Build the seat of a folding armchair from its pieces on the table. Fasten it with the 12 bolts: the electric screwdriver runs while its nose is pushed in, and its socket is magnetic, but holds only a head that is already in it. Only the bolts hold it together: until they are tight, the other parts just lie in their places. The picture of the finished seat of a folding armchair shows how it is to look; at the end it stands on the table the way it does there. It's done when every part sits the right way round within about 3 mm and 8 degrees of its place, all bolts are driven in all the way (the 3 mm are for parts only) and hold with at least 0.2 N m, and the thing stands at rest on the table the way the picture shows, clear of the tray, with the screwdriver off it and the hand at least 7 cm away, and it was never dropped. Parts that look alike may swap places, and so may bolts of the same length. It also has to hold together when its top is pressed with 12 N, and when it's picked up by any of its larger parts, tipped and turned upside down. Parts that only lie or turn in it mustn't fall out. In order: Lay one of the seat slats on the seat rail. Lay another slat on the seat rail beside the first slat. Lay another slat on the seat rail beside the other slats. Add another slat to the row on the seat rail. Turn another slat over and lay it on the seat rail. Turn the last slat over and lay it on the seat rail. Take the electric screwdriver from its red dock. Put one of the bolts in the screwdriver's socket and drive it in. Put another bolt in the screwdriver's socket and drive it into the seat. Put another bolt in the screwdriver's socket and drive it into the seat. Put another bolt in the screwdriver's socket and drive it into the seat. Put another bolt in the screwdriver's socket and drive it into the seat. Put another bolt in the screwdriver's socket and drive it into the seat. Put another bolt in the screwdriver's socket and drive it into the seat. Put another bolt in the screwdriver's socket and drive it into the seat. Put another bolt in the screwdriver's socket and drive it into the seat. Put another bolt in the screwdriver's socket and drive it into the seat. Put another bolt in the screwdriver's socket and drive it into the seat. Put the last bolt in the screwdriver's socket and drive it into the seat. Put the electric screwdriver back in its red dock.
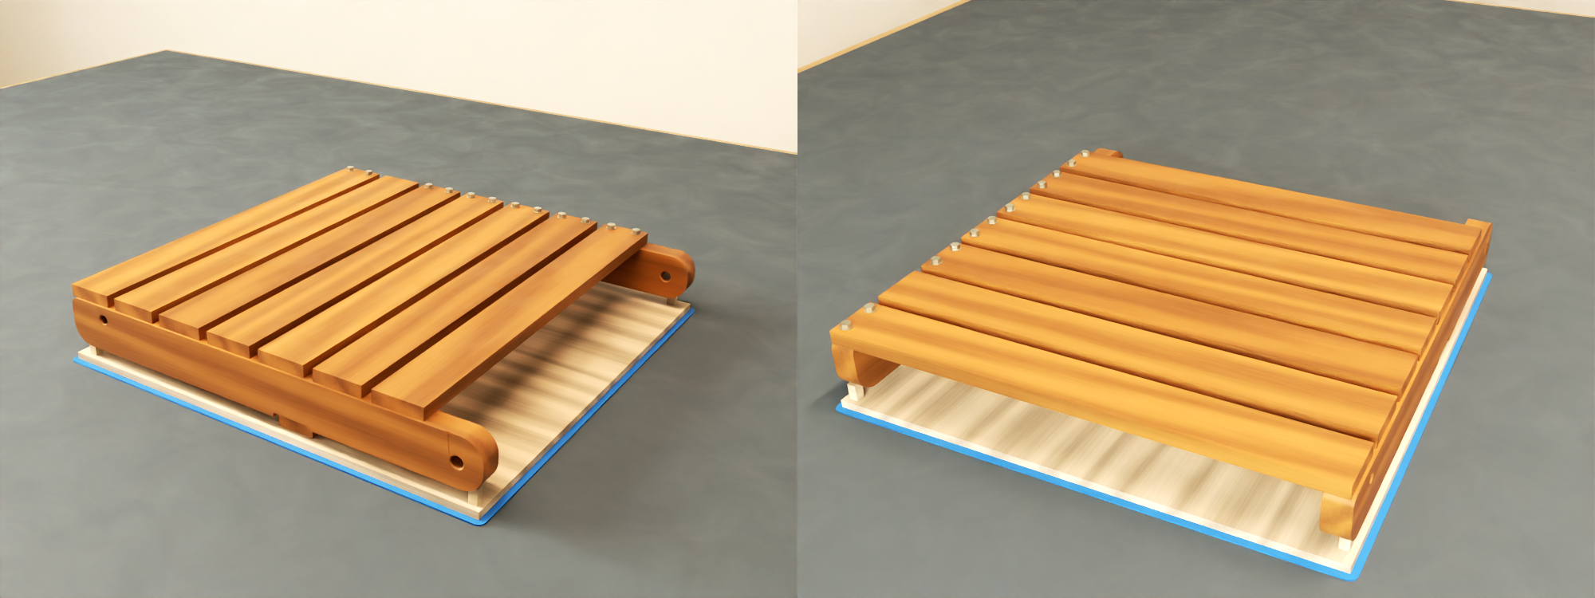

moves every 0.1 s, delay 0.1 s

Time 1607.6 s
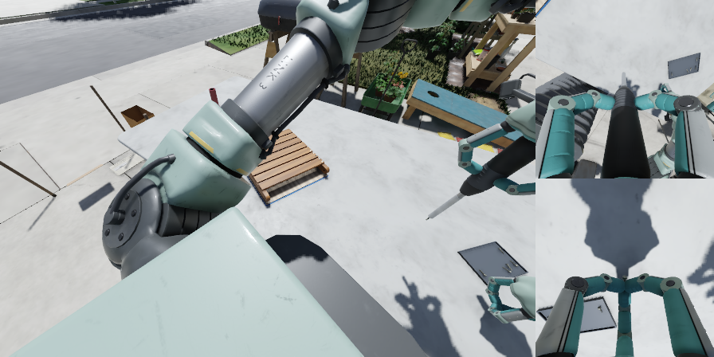C550 R644639259499600499415500552000t500492633i506504633m494503632e625578192 L597559300501600495589502545028t500522632i519489633m482489632e529504324 E550550

Lt501483488
Lt501483488
Lt501483488
Lt501483488
Lt501483488
Lt501483488
Lt501483488
Lt501483488
Lt501483488
Lt501483488
Lt501483488
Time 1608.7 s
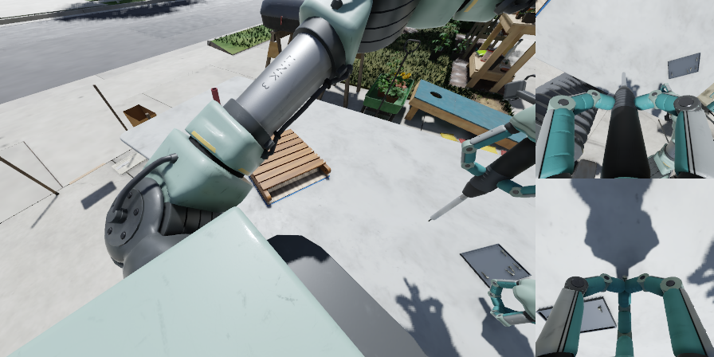C550 R644639259499600499415500553000t500492633i506504633m494503632e624578191 L598559300501600495590502545028t500522632i519489633m482489632e530504324 E550550

Lt501483488
Lt501483488
Lt501483488
Lt501483488
Lt501483488
Lt501483488
Lt501483488
Lt501483488
Lt501483488
Lt501483488
Lt501483488
Lt501483488
Lt501483488
Lt501483488
Lt501483488
